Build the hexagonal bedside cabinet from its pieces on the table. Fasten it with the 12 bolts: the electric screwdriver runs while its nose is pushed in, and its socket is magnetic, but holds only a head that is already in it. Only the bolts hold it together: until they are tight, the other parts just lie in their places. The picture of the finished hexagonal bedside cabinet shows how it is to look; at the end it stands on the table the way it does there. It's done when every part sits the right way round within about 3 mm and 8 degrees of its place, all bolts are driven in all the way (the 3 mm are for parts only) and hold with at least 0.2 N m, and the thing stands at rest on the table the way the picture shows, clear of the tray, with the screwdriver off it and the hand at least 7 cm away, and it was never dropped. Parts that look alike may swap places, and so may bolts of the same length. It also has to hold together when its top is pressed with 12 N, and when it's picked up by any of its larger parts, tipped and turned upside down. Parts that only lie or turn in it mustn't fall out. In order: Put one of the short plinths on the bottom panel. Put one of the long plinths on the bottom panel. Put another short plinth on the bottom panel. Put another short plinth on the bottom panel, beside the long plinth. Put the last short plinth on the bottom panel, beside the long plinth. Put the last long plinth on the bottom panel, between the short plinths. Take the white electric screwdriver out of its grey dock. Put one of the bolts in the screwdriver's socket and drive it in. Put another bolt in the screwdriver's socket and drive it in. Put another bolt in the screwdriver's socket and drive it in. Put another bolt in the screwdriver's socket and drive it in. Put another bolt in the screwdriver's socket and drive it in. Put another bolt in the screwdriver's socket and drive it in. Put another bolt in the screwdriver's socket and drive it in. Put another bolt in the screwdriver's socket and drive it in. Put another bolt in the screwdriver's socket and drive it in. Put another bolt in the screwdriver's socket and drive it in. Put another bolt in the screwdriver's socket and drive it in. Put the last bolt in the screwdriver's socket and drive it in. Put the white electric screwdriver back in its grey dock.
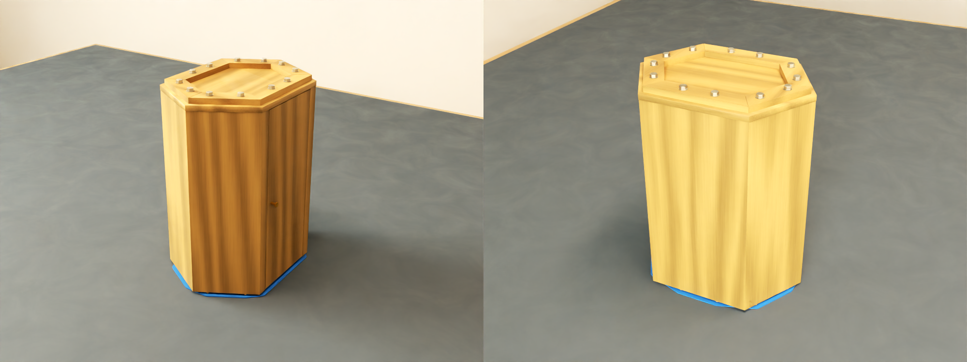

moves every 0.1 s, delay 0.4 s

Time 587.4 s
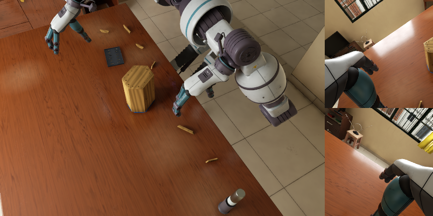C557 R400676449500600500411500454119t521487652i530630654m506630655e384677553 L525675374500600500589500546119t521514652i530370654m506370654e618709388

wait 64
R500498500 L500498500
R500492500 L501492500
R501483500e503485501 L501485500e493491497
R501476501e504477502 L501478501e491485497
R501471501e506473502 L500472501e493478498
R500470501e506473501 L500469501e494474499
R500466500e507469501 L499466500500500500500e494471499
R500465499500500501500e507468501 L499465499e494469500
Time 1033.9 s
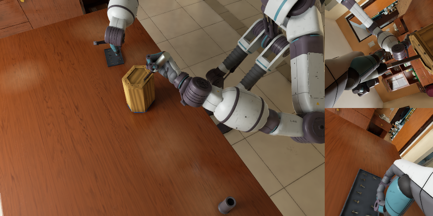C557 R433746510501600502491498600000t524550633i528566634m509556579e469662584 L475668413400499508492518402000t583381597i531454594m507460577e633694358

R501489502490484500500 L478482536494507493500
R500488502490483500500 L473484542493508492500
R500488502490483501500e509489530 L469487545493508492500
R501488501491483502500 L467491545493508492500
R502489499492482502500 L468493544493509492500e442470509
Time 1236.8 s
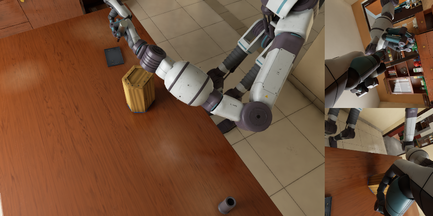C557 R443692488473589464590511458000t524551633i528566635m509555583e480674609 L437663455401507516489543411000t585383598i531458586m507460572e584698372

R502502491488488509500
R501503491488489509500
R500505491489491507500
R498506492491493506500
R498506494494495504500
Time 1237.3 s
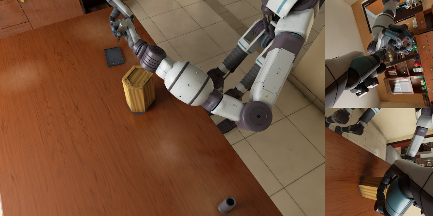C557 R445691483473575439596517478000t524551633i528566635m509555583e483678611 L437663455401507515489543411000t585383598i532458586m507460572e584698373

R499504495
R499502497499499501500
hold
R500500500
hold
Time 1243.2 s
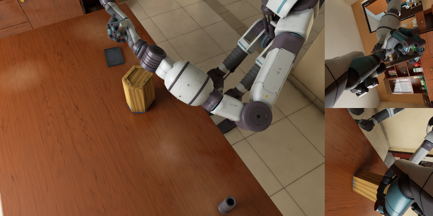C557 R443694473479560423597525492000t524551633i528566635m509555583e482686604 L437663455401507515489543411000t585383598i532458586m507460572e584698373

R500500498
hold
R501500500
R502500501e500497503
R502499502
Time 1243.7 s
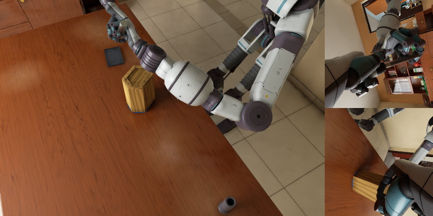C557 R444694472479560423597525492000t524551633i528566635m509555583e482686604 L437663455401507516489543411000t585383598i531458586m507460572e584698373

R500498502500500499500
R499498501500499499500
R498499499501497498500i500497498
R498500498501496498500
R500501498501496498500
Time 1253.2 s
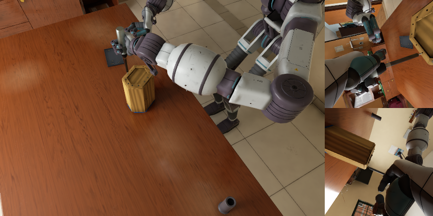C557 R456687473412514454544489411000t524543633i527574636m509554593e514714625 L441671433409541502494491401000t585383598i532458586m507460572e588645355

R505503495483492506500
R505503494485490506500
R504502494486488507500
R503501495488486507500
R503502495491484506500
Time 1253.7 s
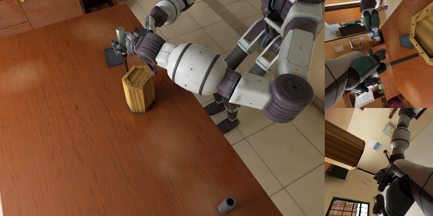C557 R459686470415491449551466421000t524543633i527574636m509554593e532732619 L441671433409541502494491401000t585383598i532458586m507460572e588645355

R503502495494482506500
R502502495496482507500
R501501495498481507500
R501500494501481506500
R501499495503481506500
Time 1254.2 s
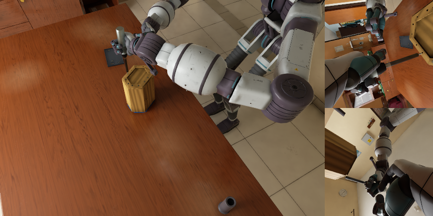C557 R463686466430471434571457444000t524543633i527574636m509554593e526726622 L441671433409541502494491401000t585383598i532458586m507460572e588645355

R501498495506482506500e466464494
R501498495508482506500
R501498495510483505500
R501499494512484505500
R501497494513485505500
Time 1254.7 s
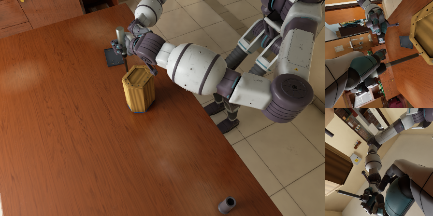C557 R465686463459464416589465471000t524543633i527574636m509554593e508709622 L441671433409541502494491401000t585383598i532458586m507460572e588645356

R501496495515487505500
R502496495516488504500
R502496495517489504500
R503496494517490504500
R503496494518492505500
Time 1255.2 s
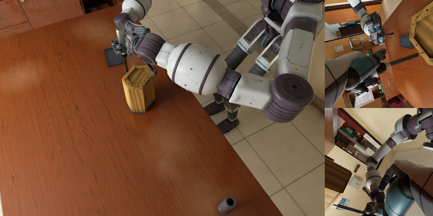C557 R468685460487478403597477492000t524543633i527574636m509554593e493693618 L441671433409541502494491401000t585383598i532458586m507460572e588644356

R503496494519493505500e482466488
R504496494519494504500
R504495494520496504500
R504496494520497504500
R504495494520498504500
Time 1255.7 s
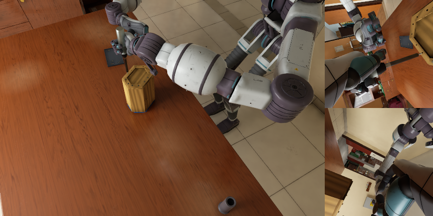C557 R470685457505507400599486504000t524543633i527574636m509554593e484679613 L441671433409541502494491401000t585383598i532458586m507460572e588644356

R504497494520500504500
R504496493520501504500
R504496493520502504500
R505497493520503504500e489465481
R505498493519503504500
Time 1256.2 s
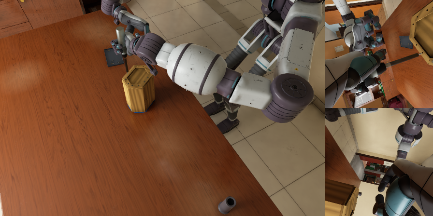C557 R472685454509540409599491506000t524543633i527574636m509554593e476663606 L441671433409541502494491401000t585383598i532458586m507460572e588644356

R504498493516503504500
R503498494512503503500
R502499497509503502500
R501500499506502501500
hold
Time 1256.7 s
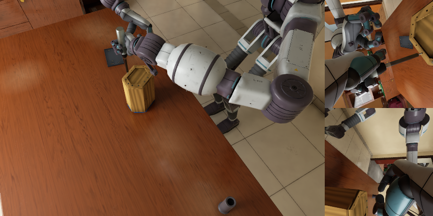C557 R474685452501569427600497499000t524543633i527574636m509554593e471647597 L441671433409541502494491401000t585383598i532458586m507460572e588645355

R500500500
hold
hold
hold
hold
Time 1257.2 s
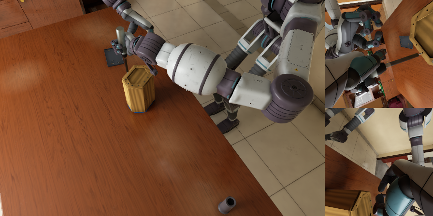C557 R474685451497577436600500495000t524543633i527574636m509554593e469640592 L441671433409541502494491401000t585383598i532458586m507460572e588645355

hold
hold
hold
hold
hold
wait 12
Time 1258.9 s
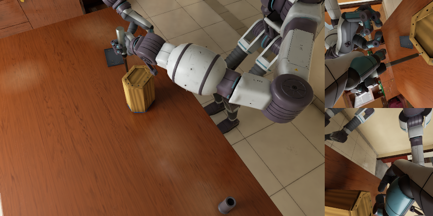C557 R474685451497576436600500495000t524543633i527574636m509554593e469640592 L441671433409541502494491401000t585383598i532458586m507460572e588645355

hold
hold
hold
hold
hold
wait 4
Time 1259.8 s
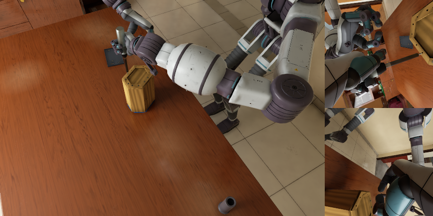C557 R474685451497576436600500495000t524543633i527574636m509554593e469640592 L441671433409541502494491401000t585383598i532458586m507460572e588645355

hold
hold
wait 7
R499501501500499501500i500499500
R498503503500498502500 L501501501
R494508507501496504500
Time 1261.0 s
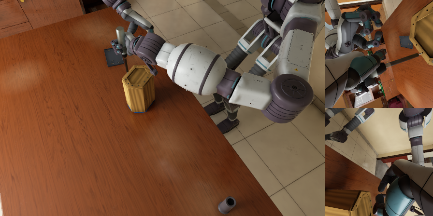C557 R474685451497576436600500495000t524543633i527574636m509554593e469640592 L441671433409541502494491401000t585383598i532458586m507460572e588645355

R490513512502493507500 L501502500
R485516515504490510500 L500501500
R481519518505489512500
R479520519506487512500
R480522521506486512500e499494496 L500500500
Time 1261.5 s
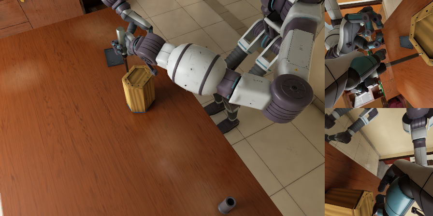C557 R473687453497577436600504500000t524543633i527573636m509554593e469641592 L442671433409541502494491401000t585383598i532458586m507460572e588645355

R480523521507486512500
R480524521508486512500
R480523521508485511500
R480523520509485510500 L501500500
R479523520509485509500
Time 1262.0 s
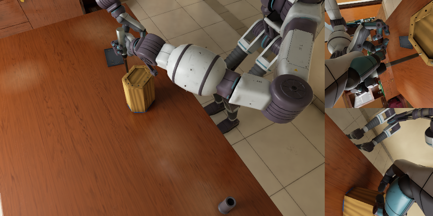C557 R463698463495581441595523523000t524543633i527573636m509554593e469640591 L441672433409541502494491401000t585383598i532458586m507460572e588645355

R478523520510485509500 L500500500
R478523521511485508500e497496487
R479523520511485507500 L501500500
R480523520512485506500
R479524521512485505500 L501499500
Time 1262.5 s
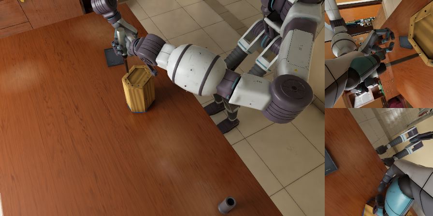C557 R451711475495587452578534553000t524543633i527573636m509554593e468639588 L442672433409541502494491401000t585383598i532458586m507460572e588645355

R479525521513485505500 L499499500
R479526521513486504500
R479527519514486503500e497502477 L499500499
R479527518514486502500 L501500498
R480525516514487502500
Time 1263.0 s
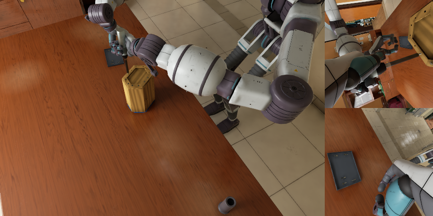C557 R440724486497595468557527578000t524543633i527573636m509554593e467640580 L442672433409541502494491401000t585383598i532458586m507460572e588646355

R483527516514488501500 L503501500
R485524512512490501500 L502499502
R489522510510493501500 L500499502
R493516507507495501500
R497511503504497500500 L499499500
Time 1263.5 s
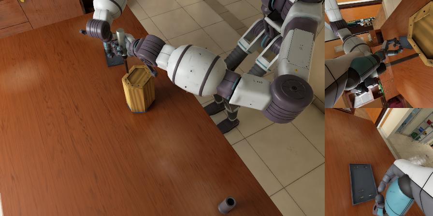C557 R431736496500599488538511592000t524543633i527573636m509554593e465642572 L442673433409541502494492401000t585383598i532458586m507460572e588645355

R499506501
L501500500
hold
hold
hold
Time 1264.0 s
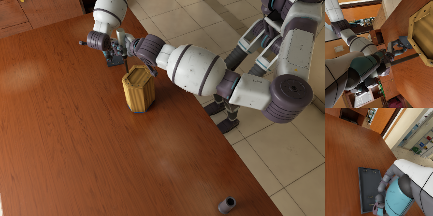C557 R427745500501600501528498596000t524543633i527573636m509554593e465646563 L441673433409541502494491401000t585383598i532458586m507460572e588645356

hold
hold
L501499500
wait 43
L500503500
L500506500
L500508500
L501508500
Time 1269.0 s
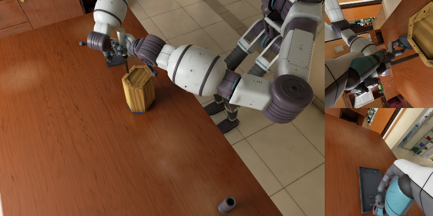C557 R427745500501600501528498596000t524543633i527573636m509554593e465646563 L442673433409541502494491401000t585383598i532458586m507460572e588645355

hold
hold
L500504500
hold
hold
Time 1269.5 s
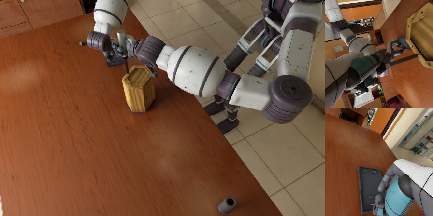C557 R427745500501600501528498596000t524543633i527573636m509554593e465646563 L442675433409541502494491401000t585383598i531458586m507460572e588646356

hold
hold
hold
Le502515500
L501505500
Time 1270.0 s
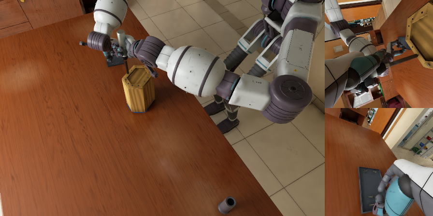C557 R427745500501600501528498596000t524543633i527573636m509554593e465646563 L442675433409541502494491401000t585383598i531458586m507460572e588646356

R499502500
R497505501
R496510502
R494515502500499500500 L500505500
R494516501
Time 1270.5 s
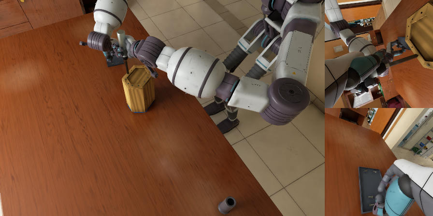C557 R427745500501600501528498596000t524543633i527573636m509554593e465646563 L442675433409541502494491401000t585383598i531458586m507460572e588650356

R495515500
R497511500
R499508500 L501505500
R499504501
R499503500
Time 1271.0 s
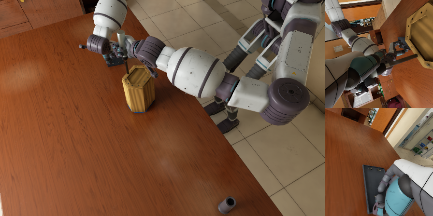C557 R424752501501600501528498596000t524543633i527573636m509554593e465650561 L442675433409541502494491401000t585383598i531458586m507460572e588650356

hold
hold
L500505500
hold
hold
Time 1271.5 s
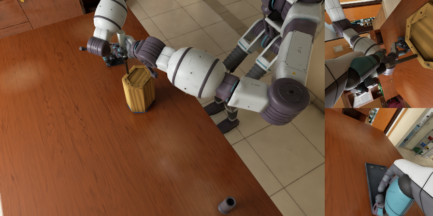C557 R424755501501600501527498596000t524543633i527573635m509554593e465652560 L442675433409541502494492401000t585383598i531458586m507460572e588650356

L501505500
hold
R500501500
R500502500
R500503500i499501500 L500505500
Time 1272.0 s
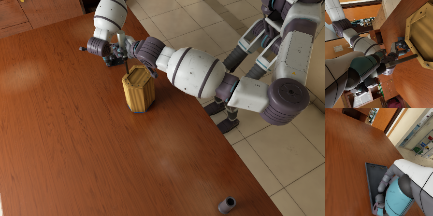C557 R424755501501600501527498596000t524543633i527573635m509554593e465652560 L442675433409542502494492401000t585383598i531458586m507460572e588650356

Rt500501500i500499500
Rt499505500i500496500
Ri500496501
Rt500504500i500496501 L501505500
R500503500t500503500i500496501
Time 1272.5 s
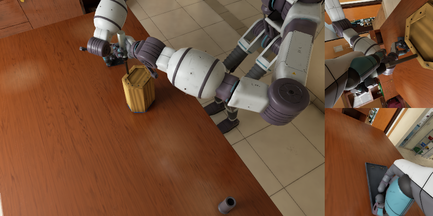C557 R424755501501600501527498596000t524543633i527572635m509554593e465652560 L442676433409541502494492401000t585383598i531458586m507460572e588650356

Rt500503500 L500505500
R500503499t500501499i500499500 L500506500
R499503499t501503498i501498499m500500497
Rt501504498i501497498m500499496
Rt501504498m500500496
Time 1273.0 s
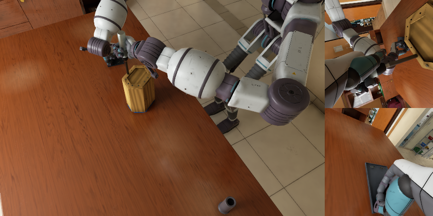C557 R424755501501600501528498596000t524549633i528566635m509554593e465652560 L442676433409541502494491401000t585383598i531458586m507460572e588650356

R500502499m500500496
Rm500500496
Rm500500496
Rm500500496
R500503500m500500496
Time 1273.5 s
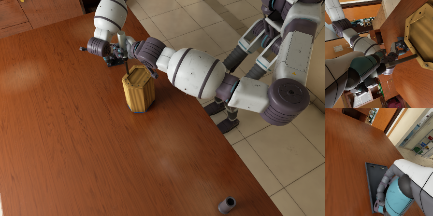C557 R424755501501600501528498596000t524550632i528566634m509554588e465652560 L442676433409541502494492401000t584383598i531458585m507461572e588650356

Rm500500496
Rt501502499i500498499m500501498
Ri500498500m500501500
Rm500501502
Rm500500502e503527510
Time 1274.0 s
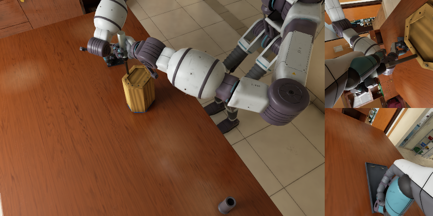C557 R424755501501600501527498596000t524550632i528566634m509554582e465652560 L442676433409541502494492401000t584383598i531458585m507461572e588650356

hold
hold
hold
Rm500500501
hold
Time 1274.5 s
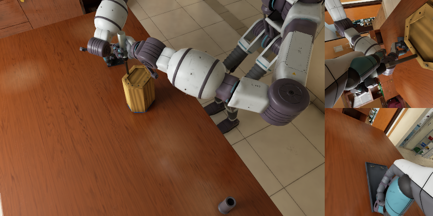C557 R424755501501600502527498596000t524549632i528565634m509555582e466655561 L442676433409541502494492401000t584383598i531458586m507461572e588650356

hold
hold
hold
L500506500
hold
